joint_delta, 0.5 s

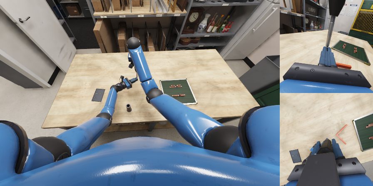R joints -23 47 79 -11 -109 27, 681 -9 309, 33 -6 -94, -17 -99 0, 37. L joints -3 23 53 95 -57 76, 670 -1 138, 51 -86 -7, -86 -51 0, 2. Torso joints 678. Base. Camera 99 -4 829, 52 -3 -86, -6 -100 0

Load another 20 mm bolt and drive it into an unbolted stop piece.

R498491502498508503490 L500500500504498497499 B500500500
